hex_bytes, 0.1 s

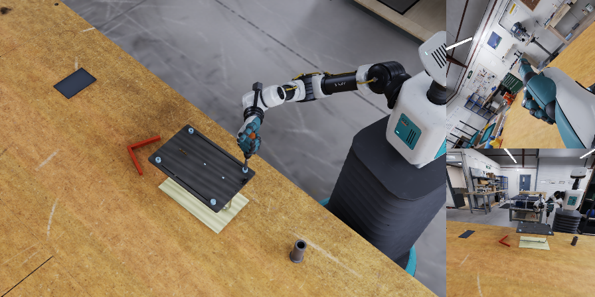R 185 1333 944, 52 -8 -85, -85 -5 -52, 0, tips 54 100 78, 22 32 65, 5 28 62, -11 29 65, -28 37 70. Base. Camera 1703, 4 81 58, 100 -5 0

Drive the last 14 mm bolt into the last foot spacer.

8068007FF8037FE80BFFF800800800800800800800800800800800800800800800800800800
